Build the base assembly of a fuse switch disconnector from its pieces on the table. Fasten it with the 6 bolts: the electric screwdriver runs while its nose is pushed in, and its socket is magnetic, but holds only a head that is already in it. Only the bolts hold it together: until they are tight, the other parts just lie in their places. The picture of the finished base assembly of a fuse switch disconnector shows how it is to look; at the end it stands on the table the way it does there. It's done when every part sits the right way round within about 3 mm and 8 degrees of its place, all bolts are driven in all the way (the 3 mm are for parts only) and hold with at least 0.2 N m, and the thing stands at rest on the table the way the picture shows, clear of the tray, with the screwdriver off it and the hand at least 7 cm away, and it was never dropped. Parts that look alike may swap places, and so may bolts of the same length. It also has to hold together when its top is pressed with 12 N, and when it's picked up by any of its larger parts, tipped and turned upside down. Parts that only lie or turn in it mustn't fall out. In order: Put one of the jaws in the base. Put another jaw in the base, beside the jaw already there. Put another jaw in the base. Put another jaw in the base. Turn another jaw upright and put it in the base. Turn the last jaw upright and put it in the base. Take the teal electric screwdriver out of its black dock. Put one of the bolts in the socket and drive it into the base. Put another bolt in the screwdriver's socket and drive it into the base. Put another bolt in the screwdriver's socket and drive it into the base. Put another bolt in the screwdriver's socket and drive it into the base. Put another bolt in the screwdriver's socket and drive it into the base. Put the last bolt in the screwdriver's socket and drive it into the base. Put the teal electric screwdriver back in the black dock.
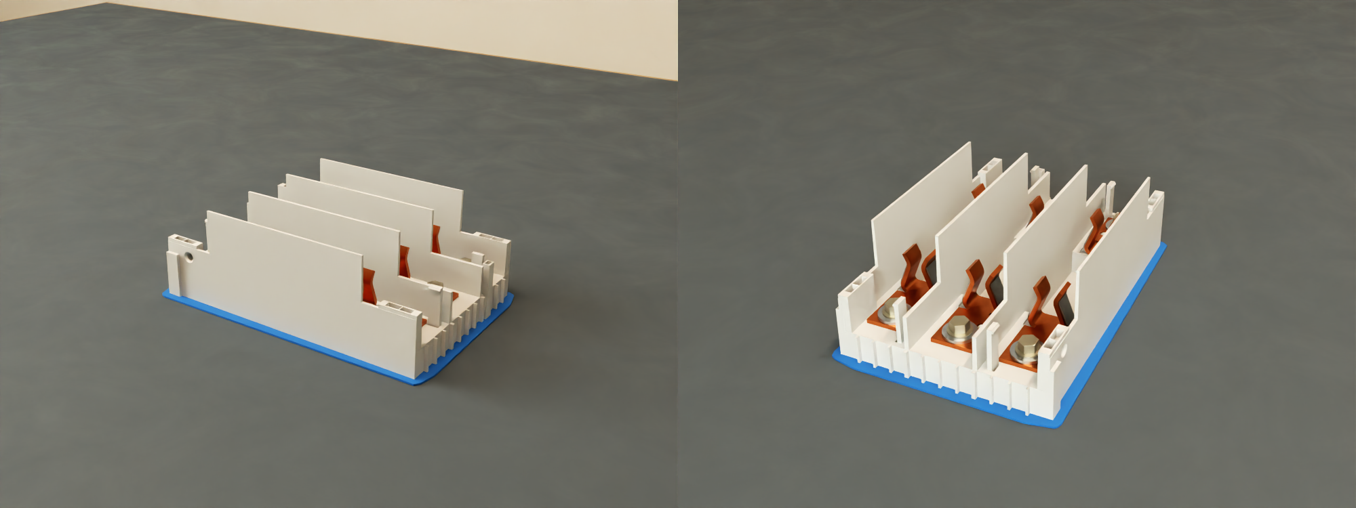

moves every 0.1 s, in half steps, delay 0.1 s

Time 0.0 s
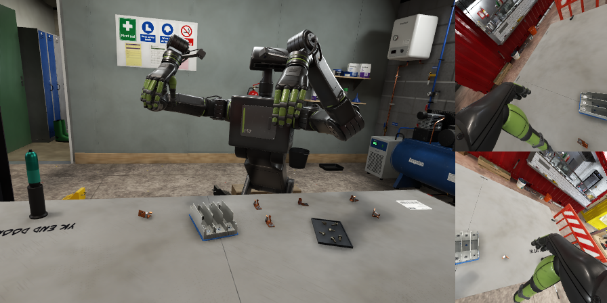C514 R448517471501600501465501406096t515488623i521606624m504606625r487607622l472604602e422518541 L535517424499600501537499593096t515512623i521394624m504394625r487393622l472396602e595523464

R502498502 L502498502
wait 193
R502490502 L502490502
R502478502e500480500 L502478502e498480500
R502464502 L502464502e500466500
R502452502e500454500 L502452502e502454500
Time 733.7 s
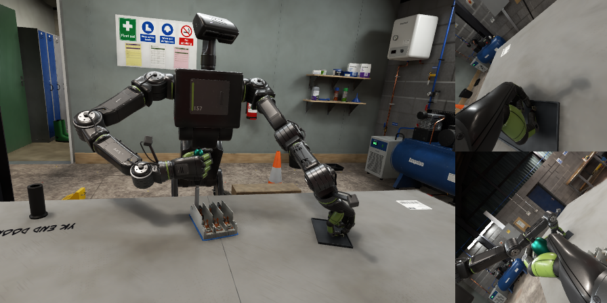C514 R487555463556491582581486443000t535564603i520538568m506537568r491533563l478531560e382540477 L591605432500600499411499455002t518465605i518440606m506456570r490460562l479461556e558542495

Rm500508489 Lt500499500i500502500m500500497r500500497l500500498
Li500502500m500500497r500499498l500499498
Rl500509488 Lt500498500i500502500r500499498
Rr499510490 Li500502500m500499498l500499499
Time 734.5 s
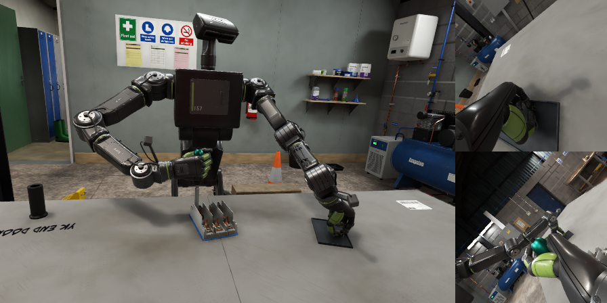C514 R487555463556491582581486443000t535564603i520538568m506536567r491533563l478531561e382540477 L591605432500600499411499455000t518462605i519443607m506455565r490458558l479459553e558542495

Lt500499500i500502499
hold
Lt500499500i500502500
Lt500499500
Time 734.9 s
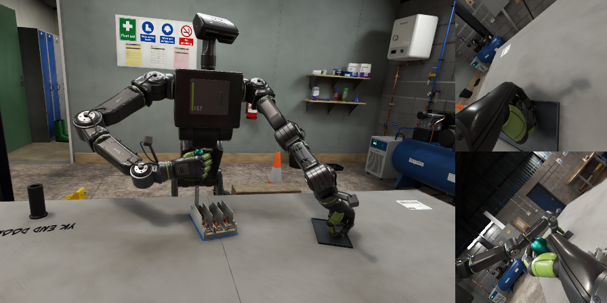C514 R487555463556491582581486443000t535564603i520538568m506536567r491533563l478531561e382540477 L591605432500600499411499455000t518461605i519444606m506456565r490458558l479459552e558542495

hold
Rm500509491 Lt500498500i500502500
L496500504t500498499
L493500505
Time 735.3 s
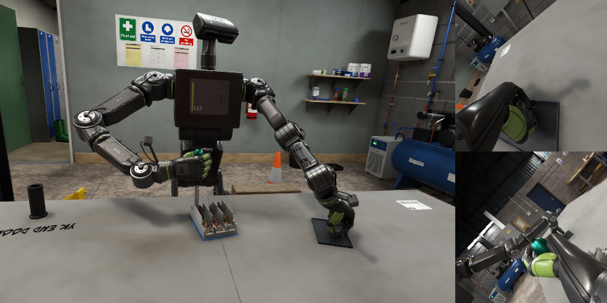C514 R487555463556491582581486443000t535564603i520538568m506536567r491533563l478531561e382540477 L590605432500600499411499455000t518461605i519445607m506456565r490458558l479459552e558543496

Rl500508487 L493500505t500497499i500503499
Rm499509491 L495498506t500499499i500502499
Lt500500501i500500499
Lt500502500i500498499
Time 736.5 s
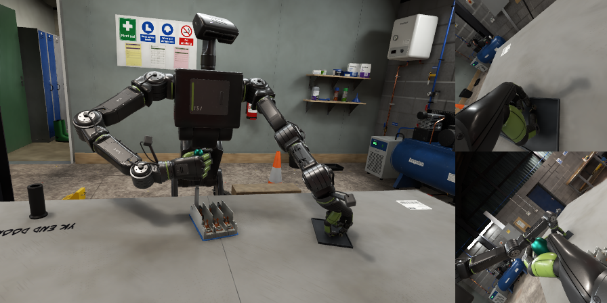C514 R487555463556491582581486443000t535564603i520538567m505537568r491533563l478531560e382540477 L589605433500600499411499455007t518468606i518437608m506457573r490461563l478461558e558544497

L500472502i500501500r500500502
L500470502
L500476504r500499501e496498498
L500482502r500499501
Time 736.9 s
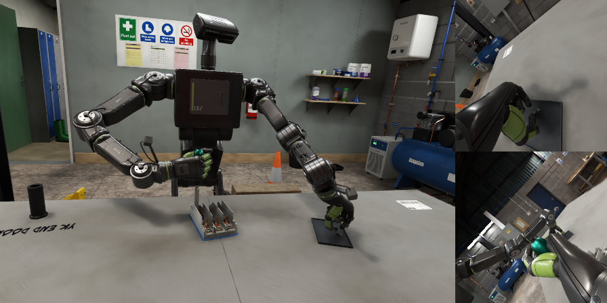C514 R487555463556491582581486443000t535564603i520538568m505537568r491533563l478531560e382540477 L589600433500600499411499455007t518469607i518437608m506457574r490461565l478461560e560544497

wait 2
Rm501508489
hold
Ri501508489
Rm500509490
hold
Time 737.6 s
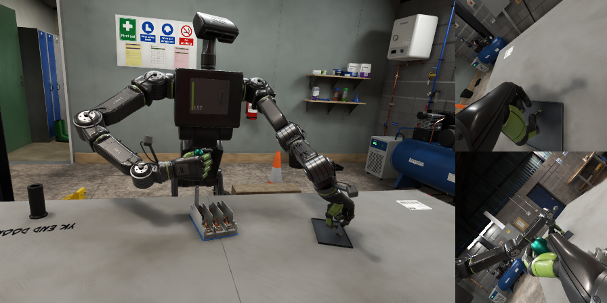C514 R487555463556491582581486443000t535564603i520538568m506536567r491533563l478531561e383539477 L589599432500600499411499455007t518469607i518437608m506457574r490460566l478461560e559544497

hold
Rl501509488
hold
Rr498510490
Rm499509491
hold
hold
hold
Rl500509487
hold
hold
Rr499511490
hold
hold
hold
hold
hold
hold
Rm500510491
hold
Rl499508488
hold
hold
hold
Rm500509490
hold
Rl501509487
hold
hold
hold
Ri500508489
Rm500508489
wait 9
Ri501508489
Rm500509491
hold
hold
hold
Rr499511490
hold
hold
hold
hold
hold
Rm499510491
hold
hold
hold
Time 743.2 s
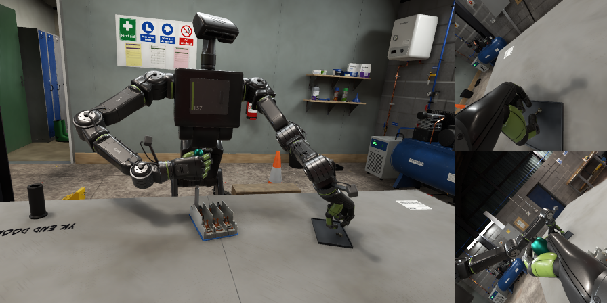C514 R487555463556491582581486443000t535564603i520538568m505537568r491533563l478531560e383539477 L589599432500600499411499455007t518469607i518437608m506457574r490460566l478461560e559544497

hold
Rm500509490
hold
hold
Rr499511491
Rl500509488
hold
Rm500508489
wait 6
Rr499510490
hold
hold
hold
hold
Rm500509491
hold
hold
hold
Rl499508487
hold
Rr498510490
hold
Rl500509487
hold
Rl501509487 L502494504500502500500t500501500i500499500
L502488504500506500500
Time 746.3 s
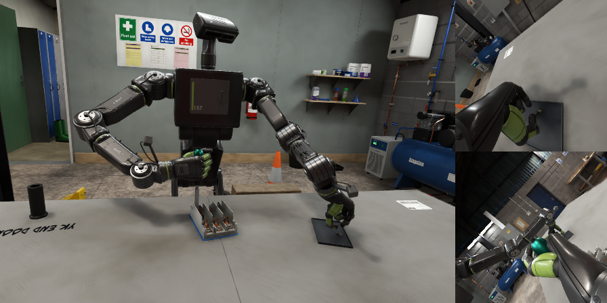C514 R487555463556491582581486443000t535564603i520538568m506536567r490533563l478531560e383539477 L589599432500600499411499455007t518469607i518437608m506457574r490460566l478461560e559544497

L502482504500508500500
Rm500510491 L502482502500510500500
L502486502500508500500
hold
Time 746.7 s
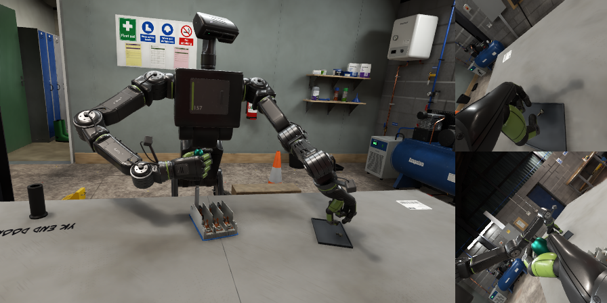C514 R487555463556491582581486443000t535564603i520538568m506537568r490533563l478531560e383539477 L590596433500600499408499461008t517469607i518437608m506456574r490460566l478461560e562545499

Rr499511491
L500496502
L500496502
Rm500509490
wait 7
Rr499511490
Rm500508489
hold
hold
hold
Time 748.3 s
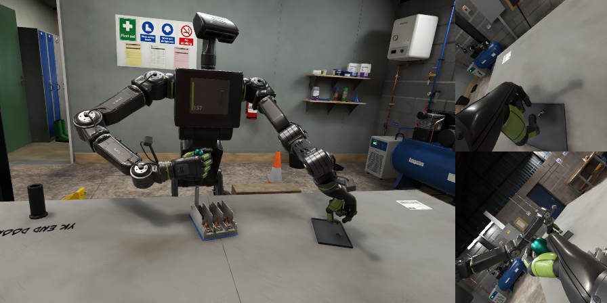C514 R487555463556491582581486443000t535564603i520538568m505536567r491533563l478531560e383539477 L590595433500600499408499461008t517469607i518436608m506456574r490460566l478461560e562545499

Rm499509490
hold
hold
hold
hold
Rm500509491
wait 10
Rm500510491
hold
hold
hold
hold
hold
hold
hold
Rm500509490
hold
hold
hold
hold
hold
hold
hold
Ri501508489
hold
Rr499510490
hold
Rm499508489
hold
hold
Rm500509490
hold
hold
hold
hold
hold
hold
hold
Rm500509491
hold
hold
hold
Rr498511491
Rm500510491
hold
hold
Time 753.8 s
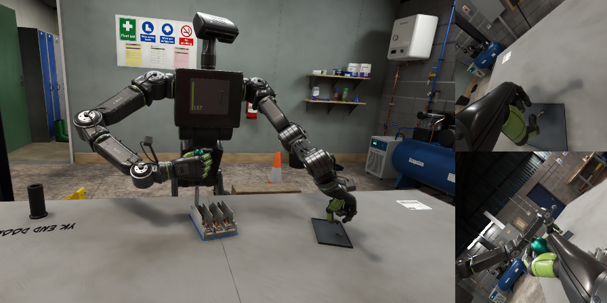C514 R487555463556491582581486443000t535564603i520538568m506536567r490533563l478531560e383539477 L590595433500600499408499461008t517469607i518436608m506456574r490460566l478461560e562545499

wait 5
Rr499511490
hold
hold
Rm499510491
hold
Ri500508489
hold
hold
Rm500509490
hold
hold
hold
Ri501508489
hold
hold
Rm500508489
hold
Rl500509488
hold
Rm500509490
hold
hold
hold
L500504504500502500500
L502512504
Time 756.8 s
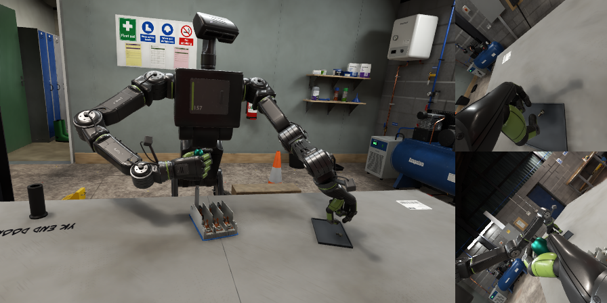C514 R487555463556491582581486443000t535564603i520538568m505536567r491533563l478531561e383539477 L590596433500600499408499462008t517469607i518436608m506456574r490460566l478461560e562545499

L502522504
Rm500509491 L500532504500502500500
L500532504
L500526504
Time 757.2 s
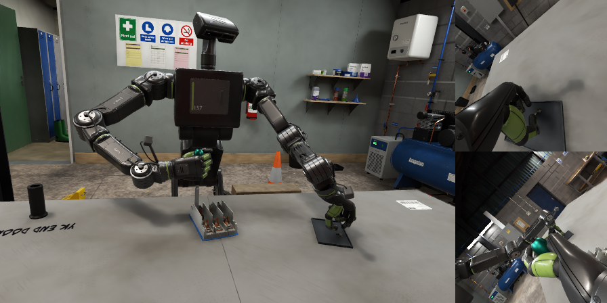C514 R487555463556491582581486443000t535564603i520538568m506536567r491533563l478531561e383539477 L590602433500600499407499463008t517469607i518436608m506456574r490460566l478461560e561546500

L500518502
L502512502
L502504502
hold
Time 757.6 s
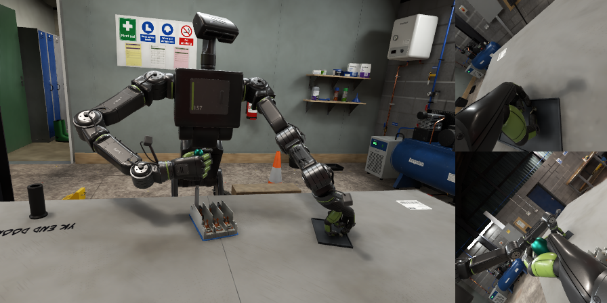C514 R487555463556491582581486443000t535564603i520538568m506536567r491533563l478531561e383539477 L590605433500600499407499463008t517469607i518437608m506456574r490460566l478461560e559546499

hold
hold
hold
Rr499510490
Li499499501
hold
Rm500510491
Rl500508487
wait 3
Rr499511490
hold
hold
Rm500509490 Lt500498500i500502500
Lt500498499i500502499
Lt501496498i501504498m500500498r500499498l501499498
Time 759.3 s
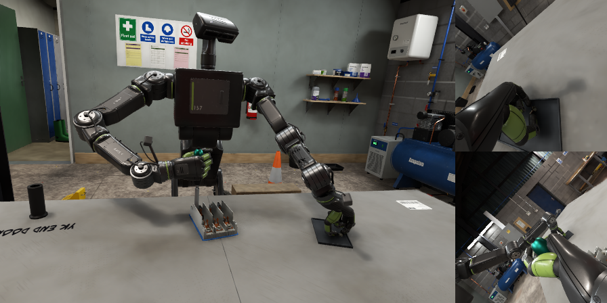C514 R487555463556491582581486443000t535564603i520538568m506537568r491533563l478531560e383539477 L590605433500600499407500463008t518469607i518437608m506456574r490460566l478461560e559546499

Lt500496498m500500497r500500497
Lm500500497l501500497
Li500502500m500500497r500500497l500500497
Lm500500497r500500497
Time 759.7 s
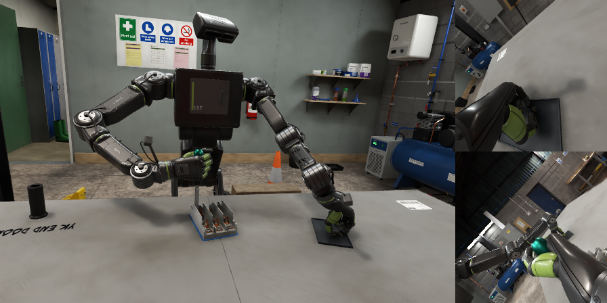C514 R487555463556491582581486443000t535564603i520538568m506537568r491533563l478531560e383539477 L590605433500600499407500463002t518465605i518440606m506456571r491460563l479461558e559546499

Rr499511491 Li500502500m500500497l500500498
Lt500499501m500500497r499500497l500499498
Li500502500m500500497r499499498l500499498
Lt500498500i500502500m500499498
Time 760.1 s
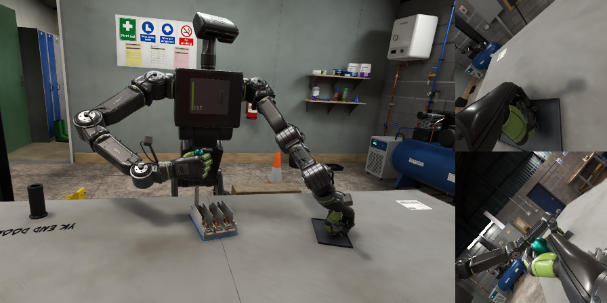C514 R487555463556491582581486443000t535564603i520538568m506537568r491533563l478531560e383539477 L590605433500600499407500463000t518464605i518441606m507456567r490460560l479460555e559546499

Rm500508489 Li500502500m500499498r500499499l500499499
Li500502500r500499499l500499499
Lt500499500i500502500r500499499
Lr500499499
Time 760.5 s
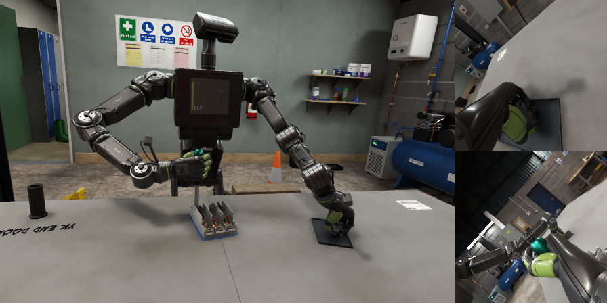C514 R487555463556491582581486443000t535564603i520538568m506536567r491533563l478531560e383539477 L590605433500600499407500463000t518462605i519443606m507455565r490459558l478459553e559546499

Rm499509490 Lt500499500
Lt500498500i500502500
hold
Lt500498500
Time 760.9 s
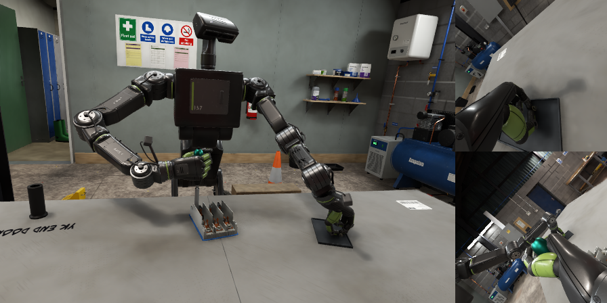C514 R487555463556491582581486443000t535564603i520538568m505536567r491533563l478531560e383539477 L590605433500600499407499463000t518461605i519445606m507455564r490458558l478459552e559546499

Rm500509491l501509487 Li500502499
Lt500497499
L498500504
L496500504
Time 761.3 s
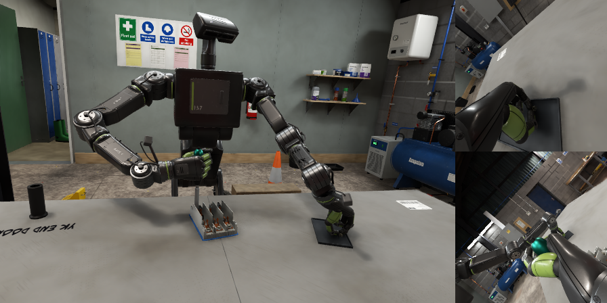C514 R487555463556491582581486443000t535564603i520538568m505536567r491533563l478531560e383539477 L590605433500600499407499463000t518461605i519445607m507455564r490458558l478459552e559546499

Rr498510490 L493498505i500503499
L493498505
L495498506t500499500i500501500
L498498504t500501500i500499500
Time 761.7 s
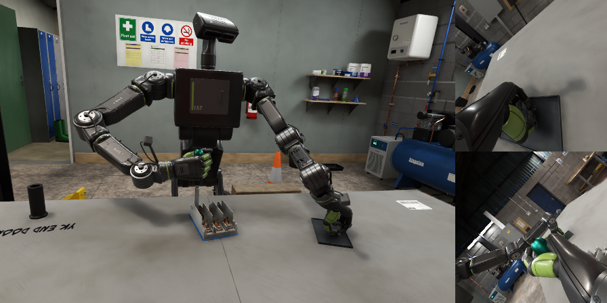C514 R487555463556491582581486443000t535564603i520538568m505536567r490533563l478531560e383539477 L589606433500600499407499463000t517461605i519445607m507455564r490458558l478459552e559547500

Lt500503500i500497500
Rm500510491 Lt500505500i499495500
Rl500509488 Lt500506501i499494500m500501503r500500502l500501502
Lt500505501i499494501m500500506r500500504l501502503
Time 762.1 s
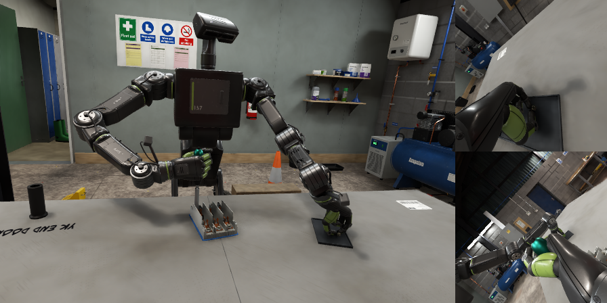C514 R487555463556491582581486443000t535564603i520538568m505536567r490533563l478531560e383539477 L589606433500600499407499463001t517464605i518441607m507455564r490458558l478459553e559548500

Li499495501m500500506r500501503l500501502
Rr499511490 Lt500502500m500500506l501502503
L502494502m500500502r500500502l501501503
L502488502m500500502r500500502l501501503
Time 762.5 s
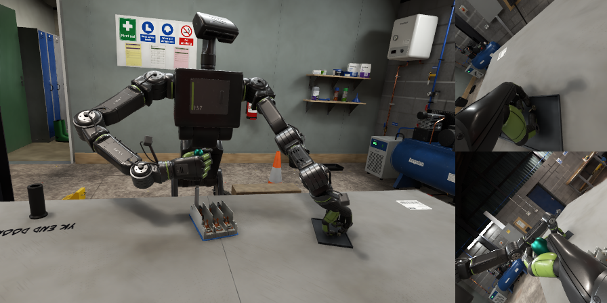C514 R487555463556491582581486443000t535564603i520538568m506537567r491533563l478531561e383539477 L589606433500600499407499463007t517468606i518436607m507456572r490459561l479461556e559547500

L500478500i500501500m500500502r500500502
L498470500i500502500r500500502l500500502
L500472502r500500502
L500480504
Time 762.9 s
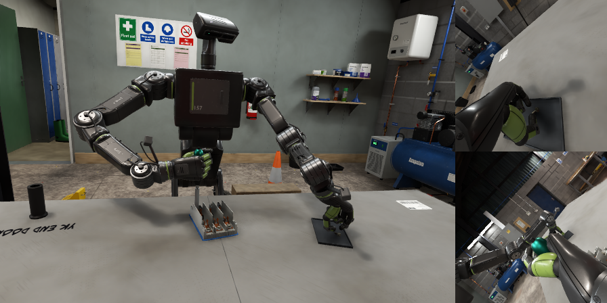C514 R487555463556491582581486443000t535564603i520538568m506537567r491533563l478531561e383539477 L589600433500600499407499463007t517469606i518437608m507456574r490459564l479461559e561547500

L500488504r500501501
L500494504r500501501
hold
Rl499508487
hold
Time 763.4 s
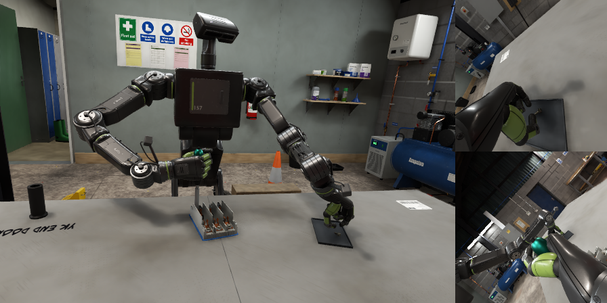C514 R487555463556491582581486443000t535564603i520538568m506537568r491533563l477531560e383539477 L589599433500600499407499463007t517469606i518437608m507456574r490460566l479461560e561547500

Ri501508489
hold
hold
Rl501509487
Rr499511491
hold
hold
hold
hold
hold
hold
hold
hold
Rm499509491
hold
hold
hold
Rr499510490
Rm500509490
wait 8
Rm500508489
hold
hold
hold
Rm500509490
hold
hold
hold
Rm500509491
hold
hold
hold
hold
hold
Ri500508489r498511491
hold
hold
Rm500510491
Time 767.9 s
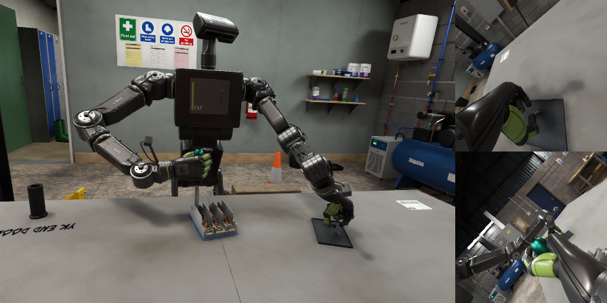C514 R487555463556491582581486443000t535564603i520538568m506536567r490533563l478531560e383539477 L589599433500600499407499463007t517469606i518437608m507456574r490460566l479461560e561547500

hold
hold
hold
hold
Ri501508489r499511490
Rl500508488
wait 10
Rm499510491
hold
L500500502i500501500
Rl500509487 L502506502500502498500
L502512502
L502516504498502500500
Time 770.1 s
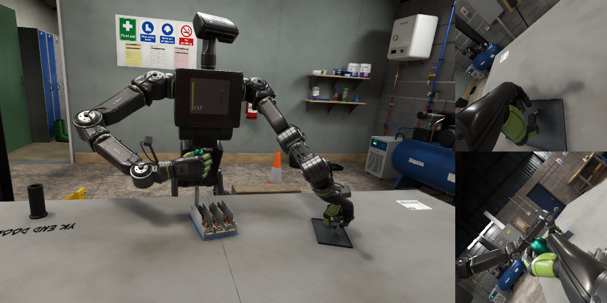C514 R487555463556491582581486443000t535564603i520538568m505537568r491533563l478531560e383539477 L589600433500600499407500464007t517469606i518438608m507456574r490460566l479461560e561547500

Rm500509490 L502516504498502500500
L502516504
L500512504
Rr499511490 L500508504
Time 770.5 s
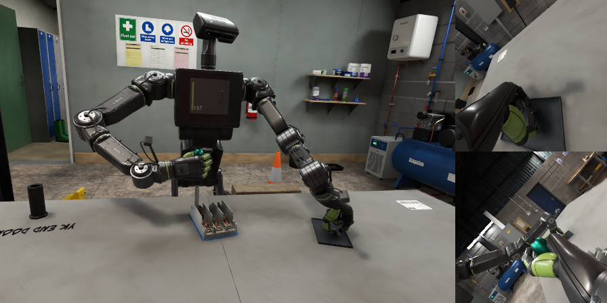C514 R487555463556491582581486443000t535564603i520538568m505537568r491533563l478531560e383539477 L589604434500600499406500465007t517469606i518438608m507456574r490460566l479461560e561548501

hold
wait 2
Rm501508489 L500498502
hold
hold
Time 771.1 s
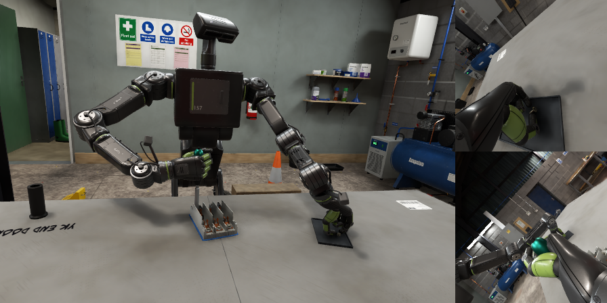C514 R487555463556491582581486443000t535564603i520538568m506537568r491533563l478531560e383539477 L589605434501600499406500465007t517469606i518438608m507456574r490460566l479461560e560548501

hold
Rl501509487
L500500502
hold
Rm499509490
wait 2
Rm500509491 L500500504
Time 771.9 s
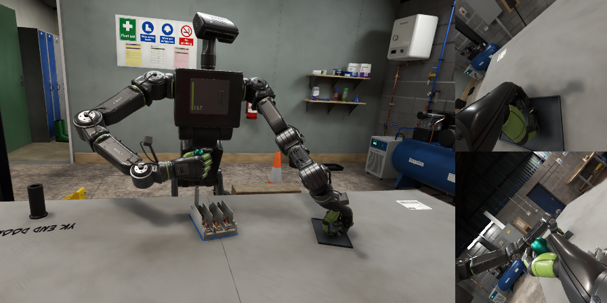C514 R487555463556491582581486443000t535564603i520538568m505536567r491533563l478531560e383539477 L589605434501600499406500465007t517469606i518438608m507456574r490460566l479461560e560548501

hold
Rl500509487
Lt500498500i500503500
Lt500499500i500502500
L500500502t501496499i501504499m500500498r500500498l500499498
Lt501494497i501505497m500500497r500500497l501500497
Lt501494498m500500497r500500497l501500497
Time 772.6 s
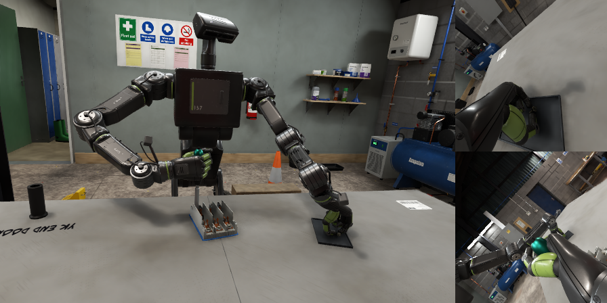C514 R487555463556491582581486443000t535564603i520538568m506536567r491533563l478531560e383539477 L589606434501600499406500465003t518466606i518441607m507456573r490460565l479461558e560548501

Li500504498m500500497r500500497l501500497
L500498502t500497500i500502500m500500497r500500497
Li500502500m500500497l500500498
L500500502m500500497r500500497l500500498
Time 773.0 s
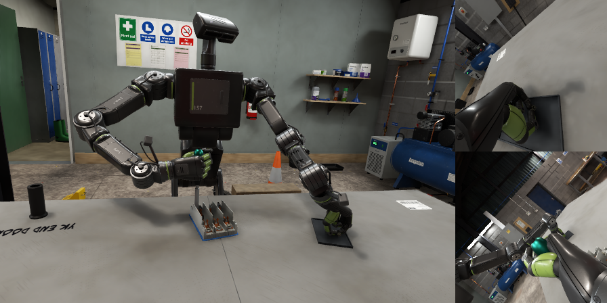C514 R487555463556491582581486443000t535564603i520538568m506536567r491533563l478531560e383539477 L589606434500600499406500465000t518461605i519445606m507456568r490460561l479461555e560548501

Li500502500m500500497l500500498
Rm499510491 L500500504t500500501i500501501m500500497r500499498l500499498
Li500500501m500499498l500499499
Lt500501501m500500501r499498500l500499501
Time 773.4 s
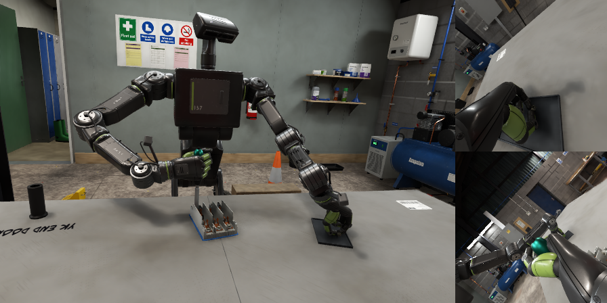C514 R487555463556491582581486443000t535564603i520538568m505536567r491533563l478531560e383539477 L589606434501600499406500465000t518461605i519445606m507456565r490459558l479460553e560548501

Rl499508488 Lm500500503r499499502
Rm500509491 Lm500501504r500500503l500500503
Lt499501501i499499502m500500504r500501504l500501503e470518497
Li500499501r500500502l500500502
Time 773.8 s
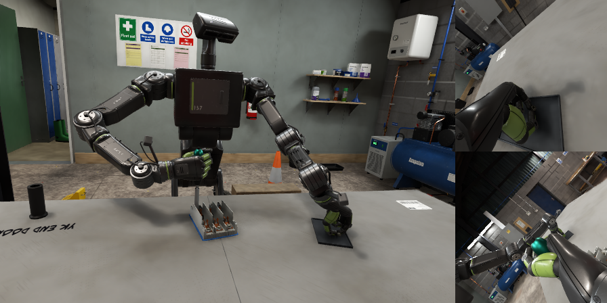C514 R487555463556491582581486443000t535564603i520538568m505537568r491533563l477531560e383539477 L589606433501600499406500465000t518462606i519445606m507456568r490459560l479460555e560548501

L498504504t499500500m500500499r500500499l500500499
Rl501509488 L500504504t500500499i500499499
Rm500509490 Lt501502500i500498500m500500498r500500498
Lm500500499
